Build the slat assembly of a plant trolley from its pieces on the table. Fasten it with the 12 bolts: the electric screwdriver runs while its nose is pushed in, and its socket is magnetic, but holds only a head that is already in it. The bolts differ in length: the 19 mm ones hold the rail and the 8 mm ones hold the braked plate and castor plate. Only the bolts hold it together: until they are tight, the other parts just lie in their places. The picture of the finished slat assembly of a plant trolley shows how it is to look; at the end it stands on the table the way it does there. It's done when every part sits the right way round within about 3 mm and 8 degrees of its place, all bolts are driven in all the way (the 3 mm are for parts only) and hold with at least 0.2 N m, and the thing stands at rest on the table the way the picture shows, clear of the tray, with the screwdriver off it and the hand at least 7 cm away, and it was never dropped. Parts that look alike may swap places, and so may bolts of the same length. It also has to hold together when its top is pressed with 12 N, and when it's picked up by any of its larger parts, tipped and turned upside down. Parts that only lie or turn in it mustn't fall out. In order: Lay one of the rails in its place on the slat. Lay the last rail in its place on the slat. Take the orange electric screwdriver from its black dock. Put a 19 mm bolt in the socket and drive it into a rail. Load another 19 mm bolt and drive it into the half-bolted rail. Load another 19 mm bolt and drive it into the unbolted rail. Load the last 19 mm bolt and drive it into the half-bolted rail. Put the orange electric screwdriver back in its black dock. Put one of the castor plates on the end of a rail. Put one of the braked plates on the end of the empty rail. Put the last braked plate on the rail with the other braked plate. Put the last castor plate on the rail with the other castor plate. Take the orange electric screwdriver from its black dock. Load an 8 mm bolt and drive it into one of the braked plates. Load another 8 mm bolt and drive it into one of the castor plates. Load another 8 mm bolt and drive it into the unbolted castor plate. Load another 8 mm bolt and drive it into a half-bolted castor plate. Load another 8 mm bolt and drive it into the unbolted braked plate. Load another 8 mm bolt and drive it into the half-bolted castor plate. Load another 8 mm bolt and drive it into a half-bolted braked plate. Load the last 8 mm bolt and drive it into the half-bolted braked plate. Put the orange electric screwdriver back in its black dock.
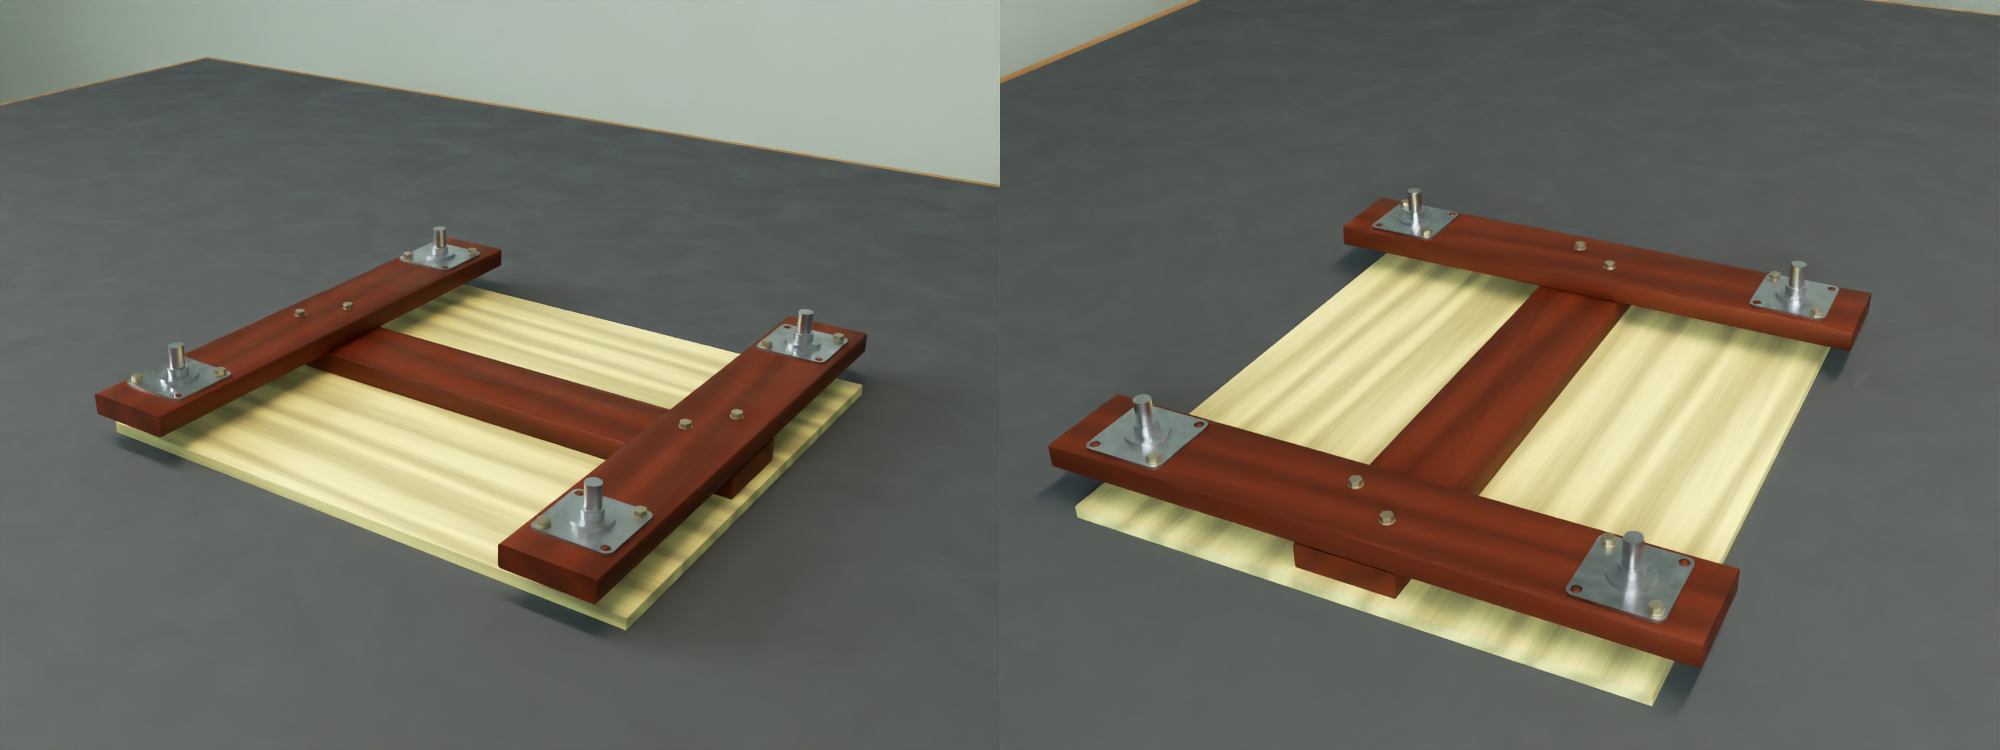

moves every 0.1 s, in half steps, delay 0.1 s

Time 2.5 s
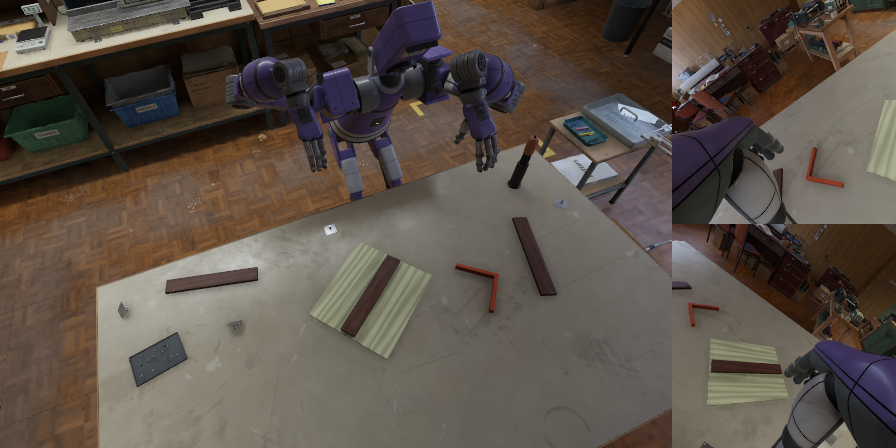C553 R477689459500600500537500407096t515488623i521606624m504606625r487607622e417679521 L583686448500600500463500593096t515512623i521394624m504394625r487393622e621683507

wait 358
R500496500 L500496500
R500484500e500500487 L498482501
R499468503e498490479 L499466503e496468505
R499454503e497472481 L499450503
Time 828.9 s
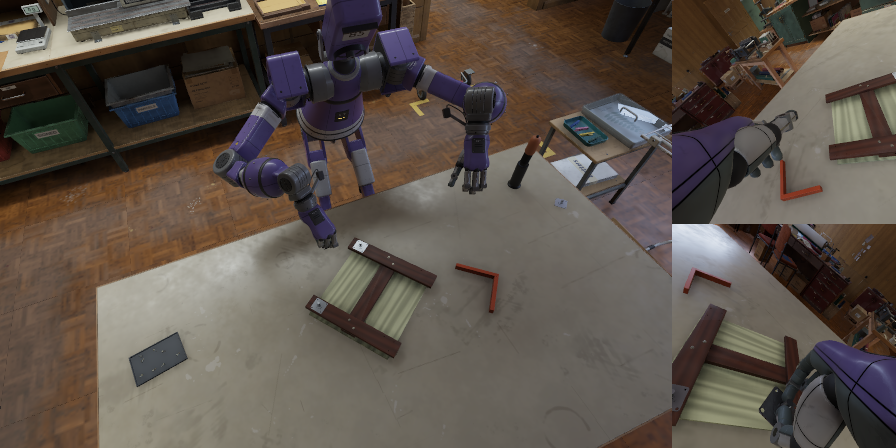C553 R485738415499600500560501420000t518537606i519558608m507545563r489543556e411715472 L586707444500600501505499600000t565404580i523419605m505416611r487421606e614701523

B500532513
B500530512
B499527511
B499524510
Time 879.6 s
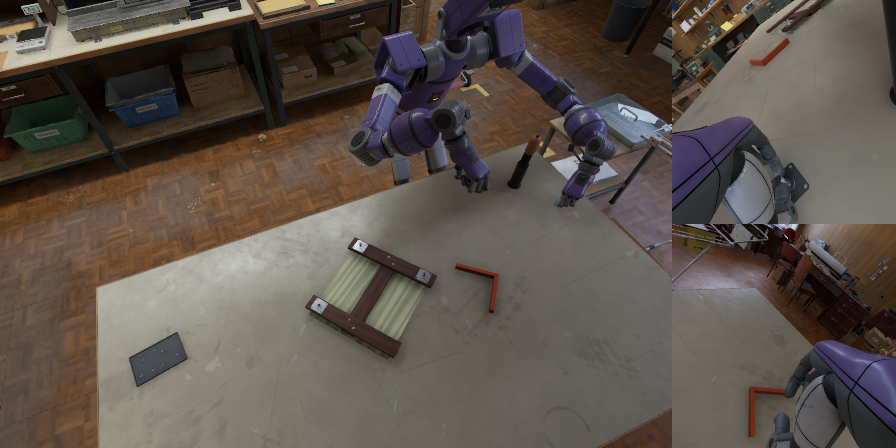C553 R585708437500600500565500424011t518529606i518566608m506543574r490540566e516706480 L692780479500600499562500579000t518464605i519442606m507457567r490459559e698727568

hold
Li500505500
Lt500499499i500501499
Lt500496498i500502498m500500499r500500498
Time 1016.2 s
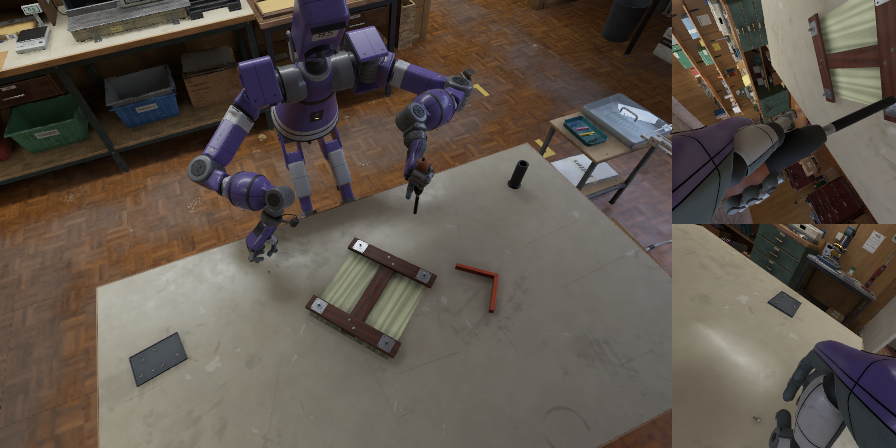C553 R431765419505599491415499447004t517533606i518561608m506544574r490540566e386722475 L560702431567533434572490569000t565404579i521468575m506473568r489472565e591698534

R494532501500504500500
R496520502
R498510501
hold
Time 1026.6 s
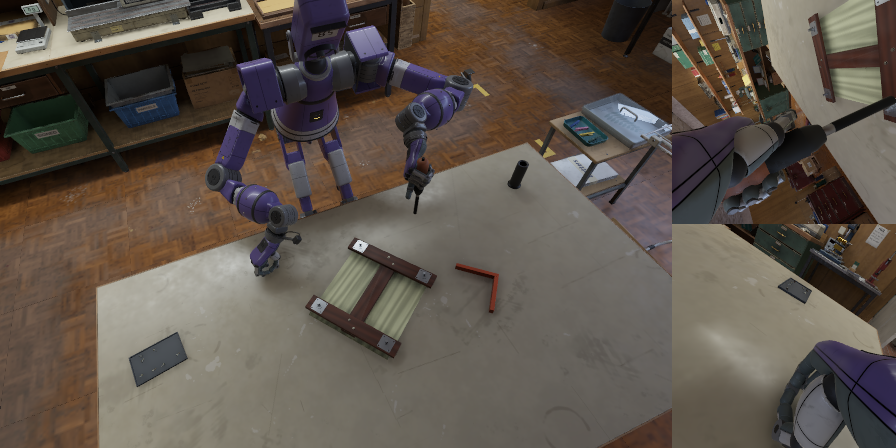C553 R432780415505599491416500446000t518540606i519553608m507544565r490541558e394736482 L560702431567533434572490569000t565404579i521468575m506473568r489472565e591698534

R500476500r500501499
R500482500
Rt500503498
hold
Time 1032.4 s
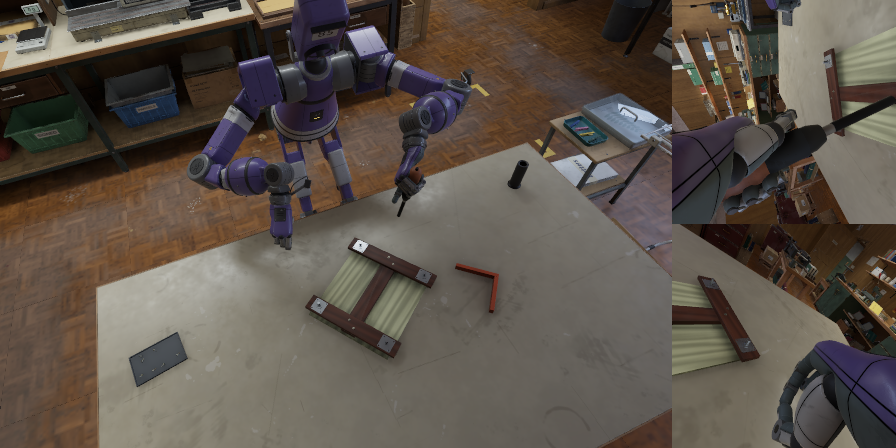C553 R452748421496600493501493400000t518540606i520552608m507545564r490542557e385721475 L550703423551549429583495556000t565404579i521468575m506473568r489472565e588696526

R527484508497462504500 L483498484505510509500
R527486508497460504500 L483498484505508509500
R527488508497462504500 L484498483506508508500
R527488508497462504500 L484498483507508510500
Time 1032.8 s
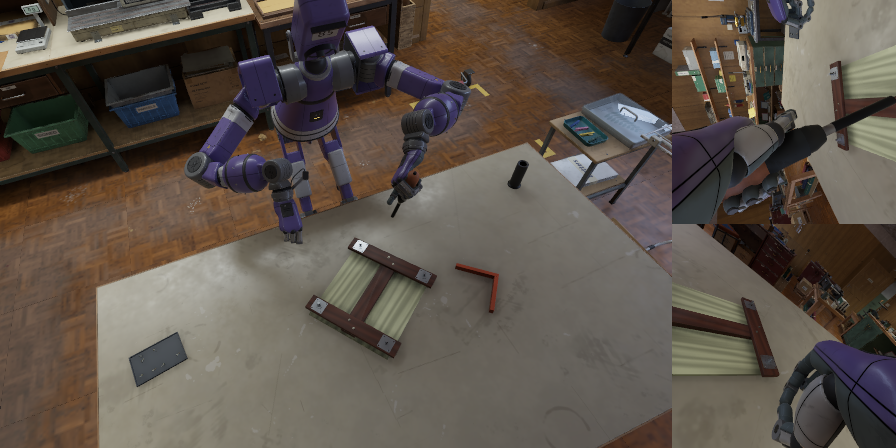C553 R459744422495599490533492406000t518540606i520552608m507545564r490542557e384719475 L546704419543555428586498550000t565404579i521468575m505473568r489472565e586695523

R527492508496462502500 L485500485507508510500
R527494508495462503500 L484498483506508508500
R527496508495462503500 L484498483506508508500
R524498508496462502500 L483500484506508508500
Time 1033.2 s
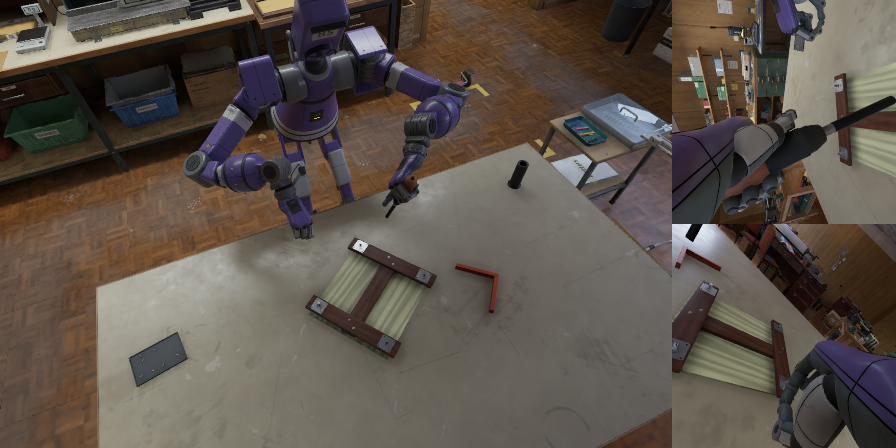C553 R465742424496599485558490419000t518540606i520552608m507545564r490542557e384717474 L543704415535561429589501545000t565404579i521468575m505473568r489472565e584695519

R524500508496462502500 L483500484505508509500
R523500510494462501500 L483498484505508509500
R526498511493462499500 L484500486506508508500
R525500509493462499500 L484500486506508508500
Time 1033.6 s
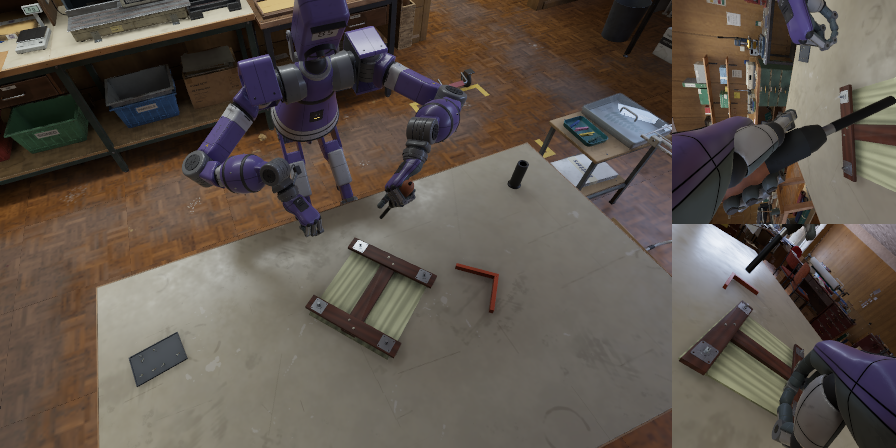C553 R471742426499598481579489439000t518540606i520552608m507545564r490542557e383716474 L539704412527565429592505540000t565404579i521468575m505473568r489473565e581694516

R527500508493462499500t501503499e500492496 L484500486506508508500
R525500509492462497500 L485500485506508508500
R525498509491464496500 L486500487506508508500
R525500509489462497500 L486500487504506507500
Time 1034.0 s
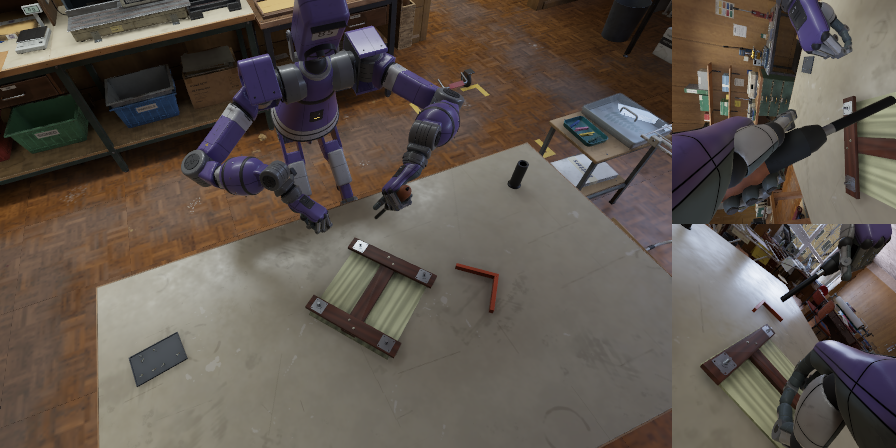C553 R477742427506597476592485464000t518540606i520553608m507545564r490542557e383715473 L535705408519570431593508535000t565404579i521468575m505473568r489473565e578694512

R524500508488464495500 L487498489503506505500e491494487
R522498507489464492500 L490500489505506506500
R523496508489464492500 L490500489505504506500
R524496508486464491500 L488500490505504504500
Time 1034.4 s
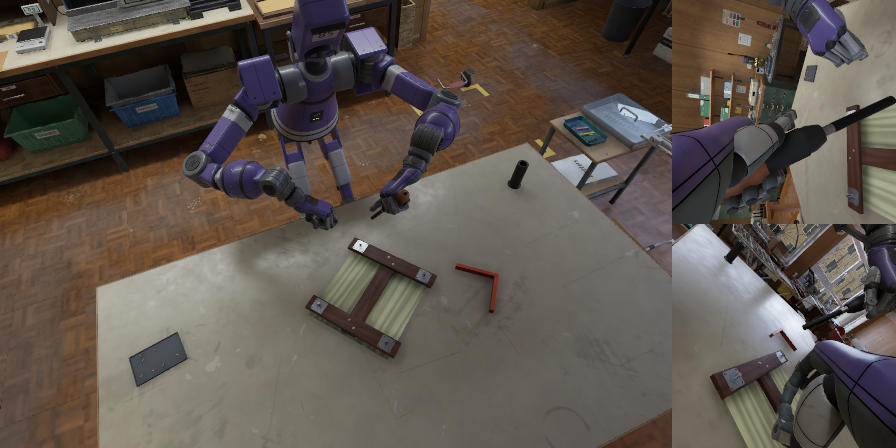C553 R482742429517594471598480492000t518540606i520553608m507545564r490542557e384716473 L532705406513573432594512531000t565404579i521468575m505473568r489473565e576694509

R525500509485466490500 L487502493505504504500
R525500509486466487500 L487502493503504505500
R523498510486466487500 L488504495503504505500
R522498507486466487500 L489504497504504503500
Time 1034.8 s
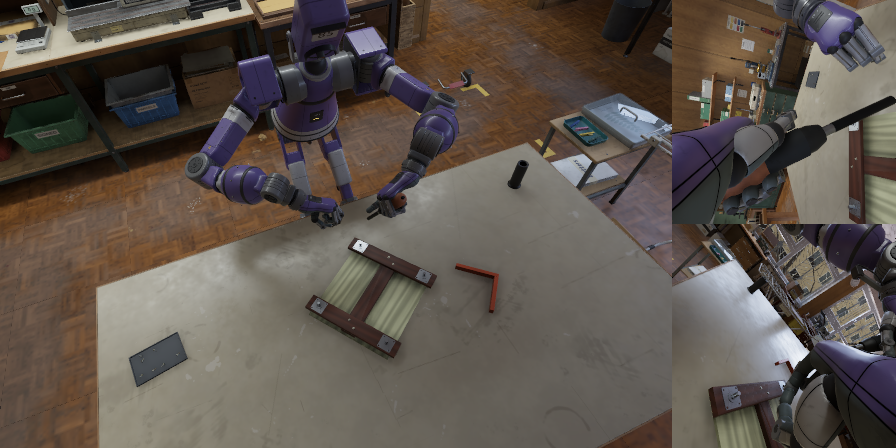C553 R488741431532589468594473519000t518540606i520553608m507545564r490542557e386717472 L530706404509574434595514528000t565404579i521468575m505473568r489473565e573694506

R522498507485468485500 L490504498504504503500
R523498506484468483500 L488504499
R522498507484468483500 L489506501501502502500
R522498507485468485500 L488506504501502502500
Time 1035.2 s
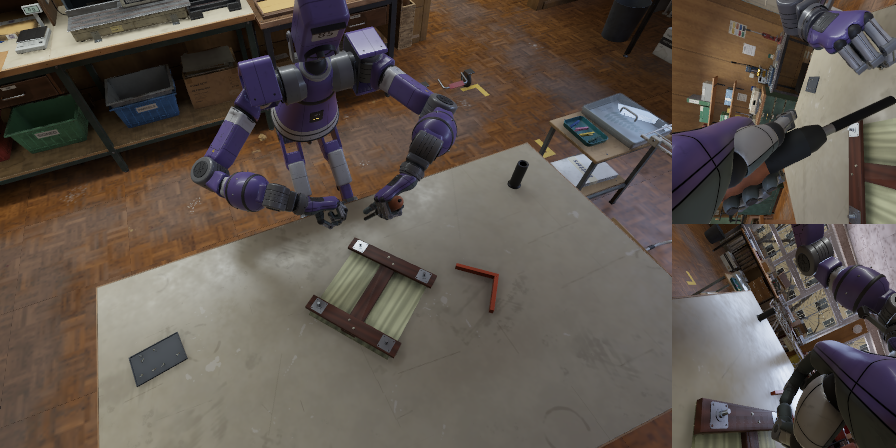C553 R494741432550581469583466544000t518540606i520553608m507545564r490542557e389721472 L527707404506576435595515526000t565404579i521468575m505473568r489473565e572695505

R522500507485468485500 L489506506
R521498505484468483500 L491506505503500501500
R521498505484468483500 L491506505
R523498506485470485500e538512491 L491506505
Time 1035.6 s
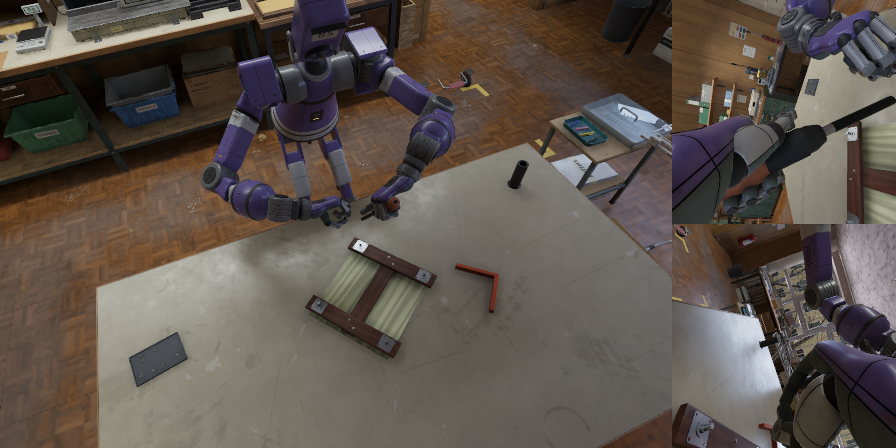C553 R499740434566571475565463566000t518540606i520552608m507545564r490542557e396727472 L525709405505576435595516526000t565404579i521468575m505473568r489473565e572696505

R523500506486472487500 L494504505
R518500504489474488500 L497504506
R514500504491480491500 L497504504
R510498502492484493500 L498500501
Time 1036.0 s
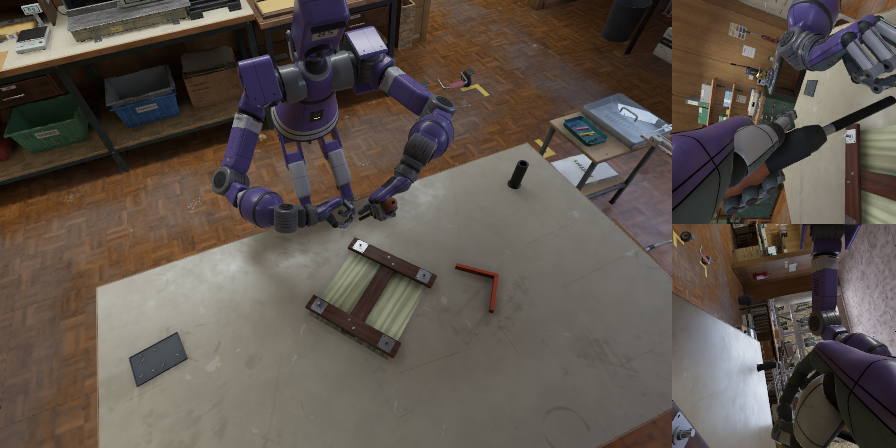C553 R504739435577562483546464581000t518540606i520552608m507545564r490542557e404729470 L524710406505576435595516526000t565404579i521468575m505473568r489473565e572696506

R510500502495488494500 L497500504
R506500499497492495500 L497500504
hold
R500500500498498501500 L498498501
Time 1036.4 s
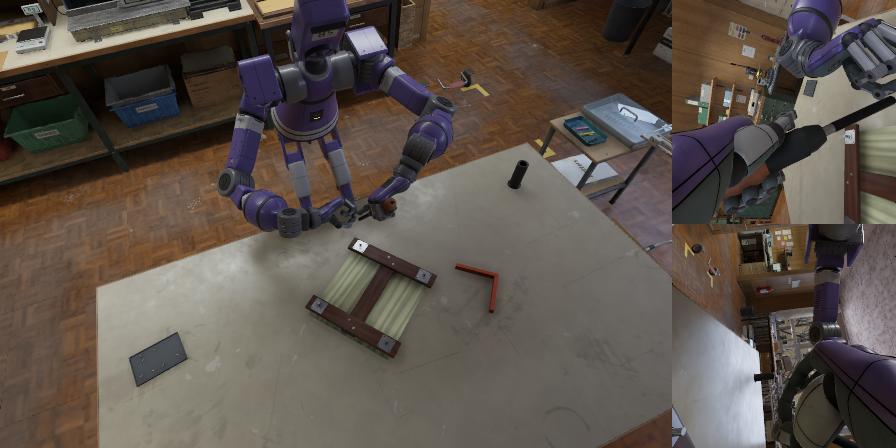C553 R506739435581558487538465586000t518540606i520552608m507545564r490542557e408730469 L523711406505576435595516526000t565404579i521468575m505473568r489473565e572697506

hold
hold
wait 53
R505498497
R509496495
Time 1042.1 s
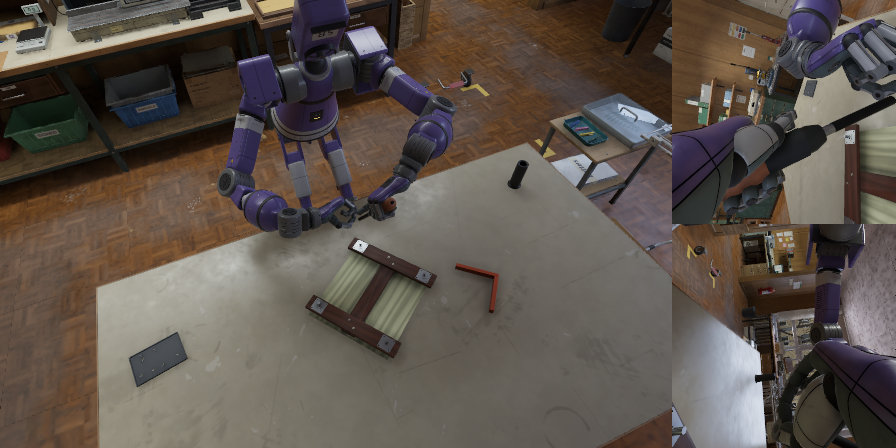C553 R505739435580558487538466586000t518540606i520552608m507545564r490542557e408730468 L523711406505576435595516526000t565404579i521468575m505473568r489473565e572697506

R512494493
R514492493
R510492493
R504492495
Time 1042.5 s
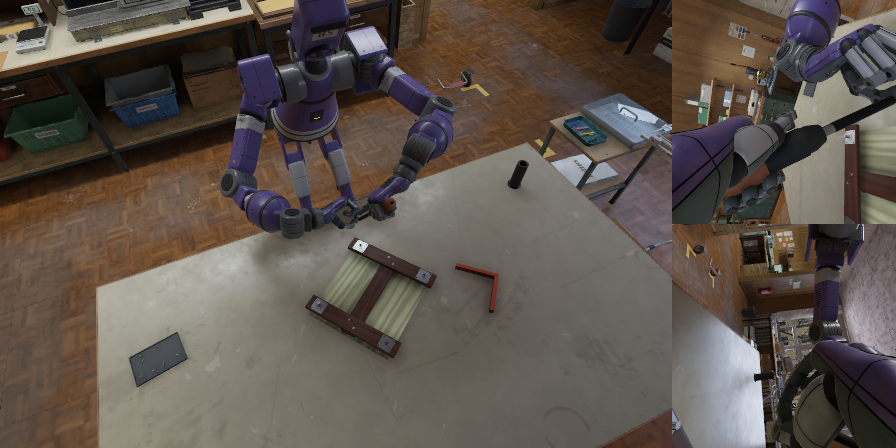C553 R508738434580558488538466586000t518540606i520552608m507545564r490542557e411729467 L523711406505576435595516526000t565404579i521468575m505473568r489473565e572697506

R503494496
hold
R502496499
R502494499
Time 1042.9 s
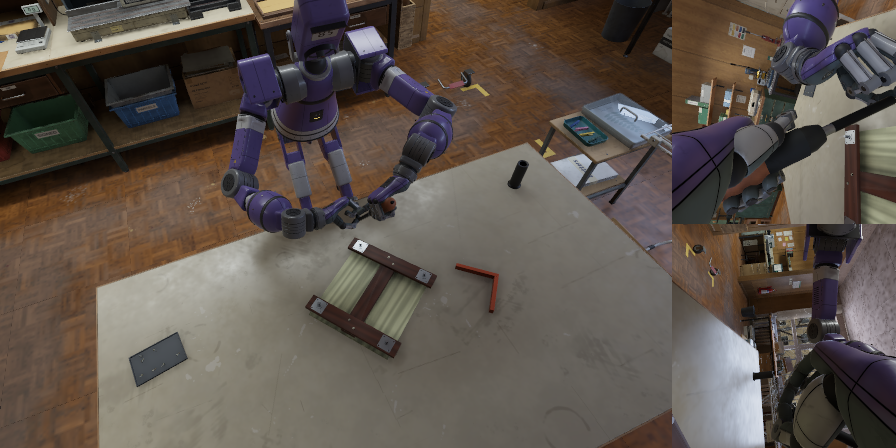C553 R509737433580558487538466586000t518540606i520552608m507545564r490542557e412729466 L523711406505576435595516526000t565404579i521468575m505473568r489473565e572697506

hold
R500496500
Rt500503498 Li500501494
hold
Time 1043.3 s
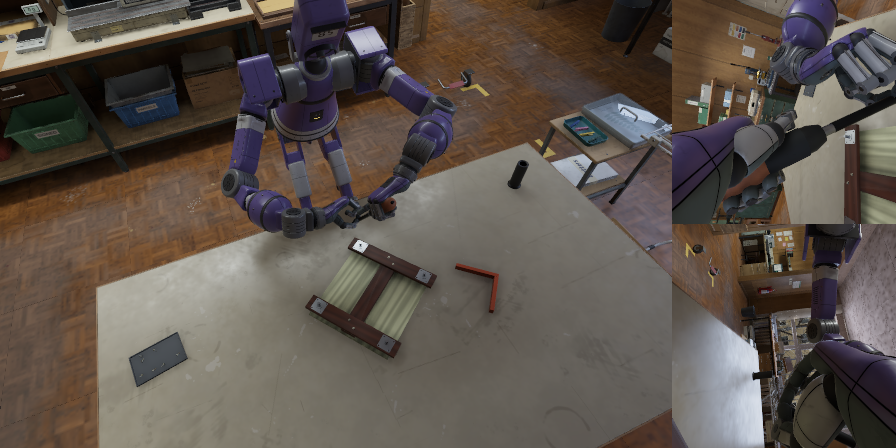C553 R509736433580558487538466586000t519540606i520552608m507545564r490542557e412728466 L523711406505576435595516526000t565404579i521469575m505473568r489473565e572697506

hold
Lm500498493r500497494
hold
hold
Lm500498493
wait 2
Lr500497494
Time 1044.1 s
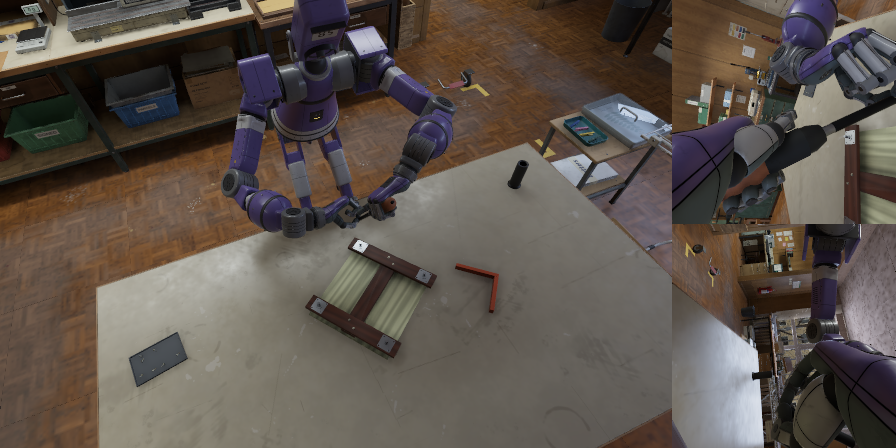C553 R509736433580558487538466586000t519540606i520552608m507545564r490542557e412728466 L523711406505576436595516526000t565404579i521469575m506473568r489473564e572697506

hold
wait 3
R500498500496506502500 L501500502504494498500
R500496500494512505500t499503499 L504500503506488495500
R500498500493516508500i500497498 L503498505507484492500
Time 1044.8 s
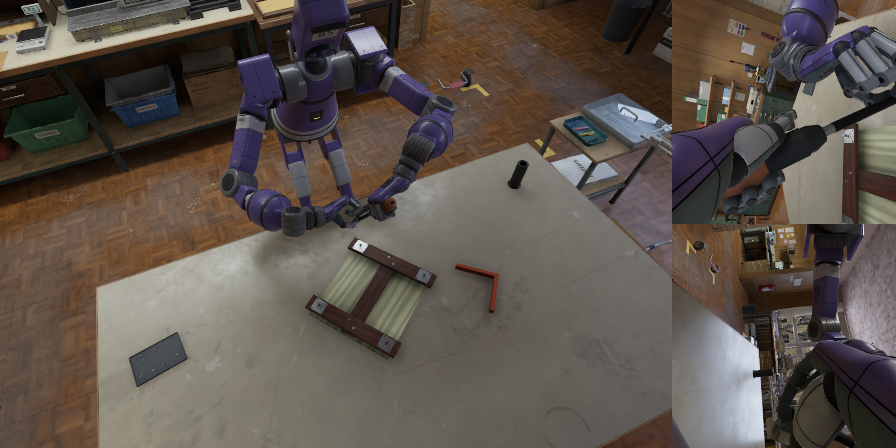C553 R509736433580558486539467586000t519540606i520552608m507545564r490542557e412728466 L523711406506577436595515527000t565404579i521469574m506473568r489473564e572696506

R501498502493518508500e474490502 L504500507506482490500
R503498501493518508500 L505500506507482492500r500497494
R504498503493518508500 L505500504509482491500
R502498504494518510500 L503502505509482491500
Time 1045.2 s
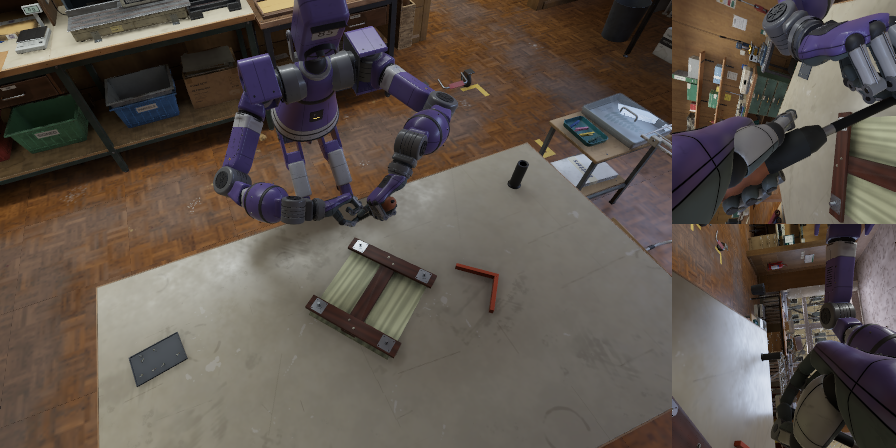C553 R509736432573562471553475581000t519540607i519552608m507545564r490542557e406727467 L525711407520579442591507541000t565404579i521469574m506473568r489473564e572693505

R502496504493516508500 L501500506509484491500m500498493
R502498504493516508500t499504498 L503500505509484491500
R501498502491518509500 L505500504509482491500
R498498501491518509500 L503500505507482492500
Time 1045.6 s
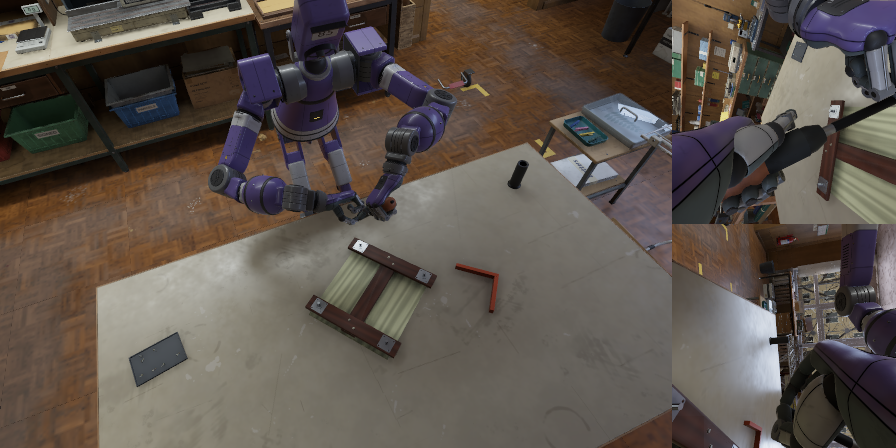C553 R509736433564565459565483574000t519540607i519552607m507545564r490542557e403725467 L527711408533580450586497552000t565404579i521469574m506473567r489473564e571689503

R498496501493516508500 L503498505507482492500
R500498500494516510500 L503498505509482491500r500497493
R501500497494516510500t500504497 L503500505509482491500
R501500497497506504500 L499500503503494496500
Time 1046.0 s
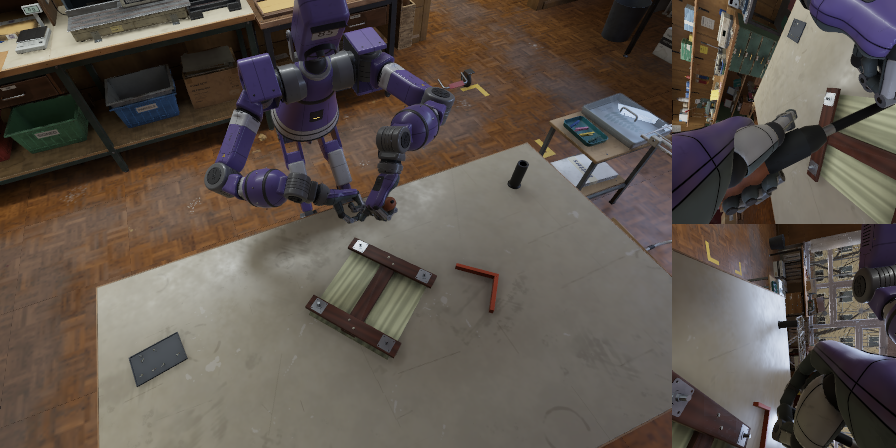C553 R508736432553567448575492566000t518540607i519551606m507545564r490542557e401723467 L528711409544580460578489562000t565404579i521469574m506473567r489473564e568686501

R502500499504492495500 L495500498496508505500
R502500499507484492500 L494502497493516508500
R502498499506482490500 L494502497494518510500
R501498502508482489500 L494498497494518510500i500500494e515510512
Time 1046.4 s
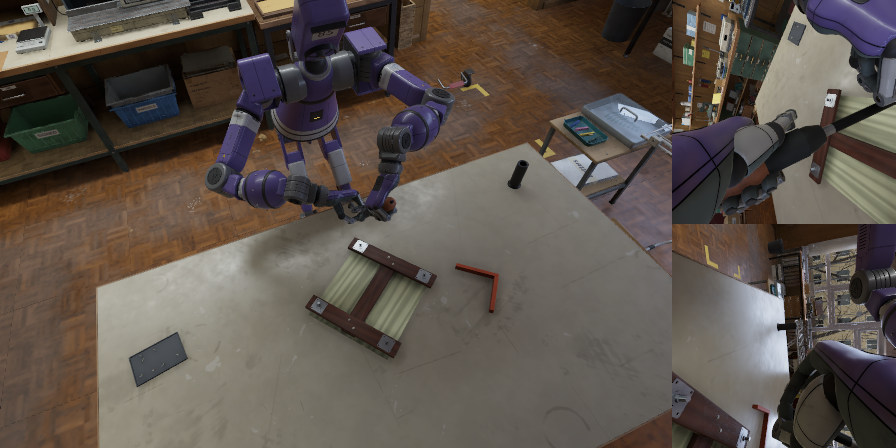C553 R509736432556567451572490569000t518541606i519551607m507545564r490542557e401723467 L528711409541580456580491559000t565404579i521469574m506473567r489473563e568687502

R501498502509482491500e508506498 L492498497494516510500
R500498500509482491500 L494498497492516511500
R499494498506482490500 L494496497492518511500
R498502496508482489500 L495502498495518512500
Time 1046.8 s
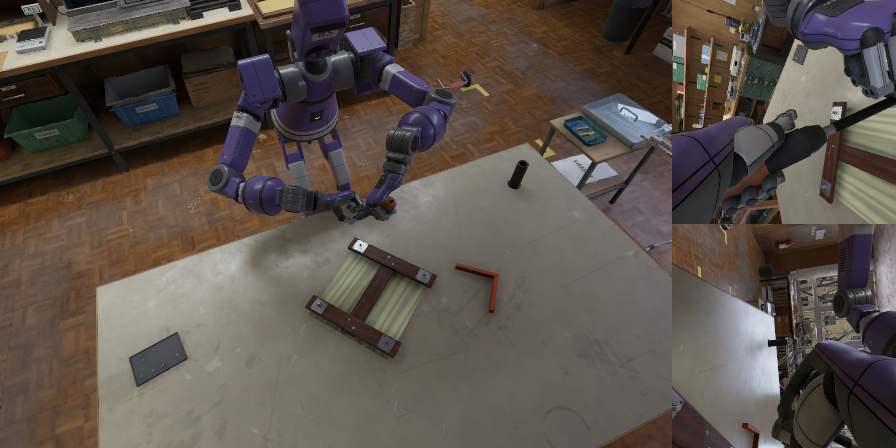C553 R509735433567564464560480577000t519541606i519551607m507545564r490542557e403724466 L526711407528580446588501547000t565404579i521469574m506473567r489473563e571689504

R497502495508482489500 L495500498494516510500
R499502494509482491500 L495500498492516511500
R502502495507482492500 L494498497492516511500
R503502496506482490500 L495498498494516510500
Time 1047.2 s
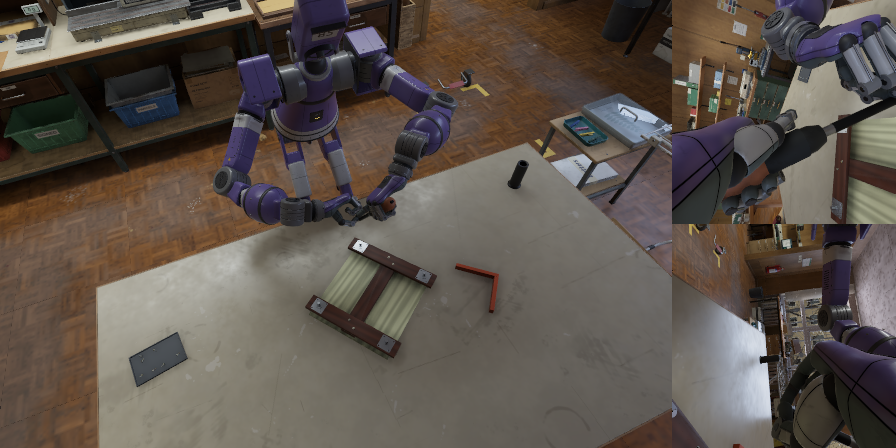C553 R508736432575561477549472583000t519541606i519551606m507545564r490542557e406726466 L524711407515578439593510535000t565404579i521469574m506473567r489473563e572693505

R504502498506482490500 L493498499494516510500
R503500501505488493500 L496498500496512509500
R501498502
R499498503502498499500 L498498501
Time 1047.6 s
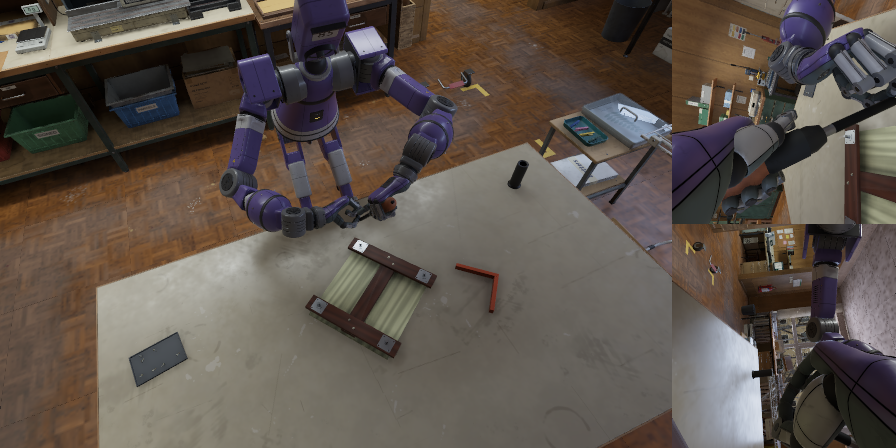C553 R509736432580558486539466586000t519541606i519551606m507545564r490542557e411727465 L523711406504576435596516525000t565404579i521469574m506473567r489473563e572697506

hold
hold
hold
R500502500
hold
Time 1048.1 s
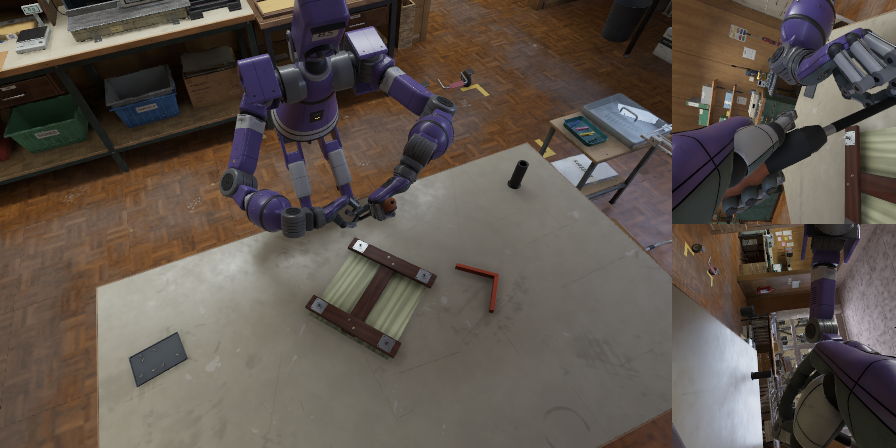C553 R509735433581558487538466586000t519541606i519551606m507545564r490542557e411727465 L523711406504576435596516525000t565404579i521469574m506473567r489473563e572697506

hold
R501500502
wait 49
L500496500
R494494501t500502499i500499500m500500502r500500501 L501492497
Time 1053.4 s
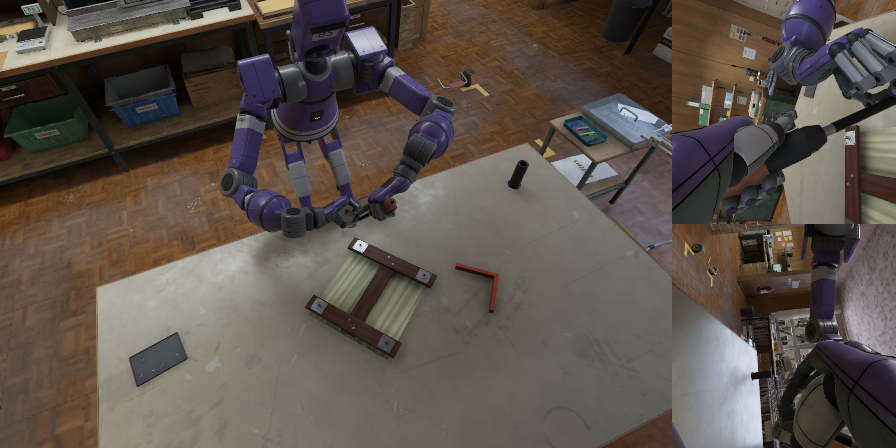C553 R509736433581558487538466586000t518541606i519551607m507545564r490542557e411727465 L523711406504576435595516525000t565404579i521469574m506473567r489473563e572697506

R484488504t499499500i499502501m500499505r500499505 L504484495
R471482504t499493501i499508501m500499508r500497507 L511476492501498497500
R463476506t499497501i499504501m500500504r500498507 L519472492498496496500
R462482502500508504500t500493500i499507500m500500502 L522476502495492494500
